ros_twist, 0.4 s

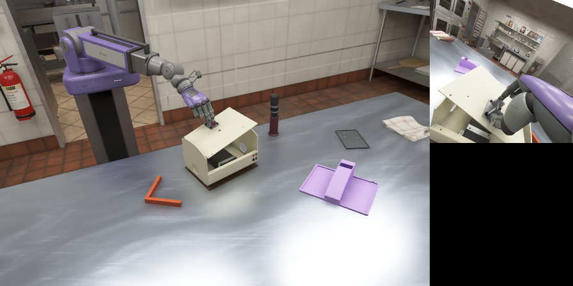R 634 398 196, 21 25 -94, 95 17 26, 12, tips 17 26 123, 17 72 123, 7 33 70, -8 28 64, -17 31 56. Base. Camera 1576 103 711, -80 26 -53, 35 93 -6

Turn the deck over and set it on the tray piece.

twist: {linear: {x: 0.002, y: -0.010, z: -0.081}, angular: {x: 0.00, y: 0.00, z: 0.00}}
gripper: {position: 0.000}
thumb: {thumb_x: 0.000, thumb_y: 0.000, thumb_z: 0.000}
index: {index_x: 0.000, index_y: 0.000, index_z: 0.000}
middle: {middle_x: 0.000, middle_y: 0.000, middle_z: 0.000}
ring: {ring_x: 0.000, ring_y: 0.000, ring_z: 0.000}
little: {little_x: 0.000, little_y: 0.000, little_z: 0.000}
cmd_vel: {linear: {x: 0.000, y: 0.000}, angular: {z: 0.000}}
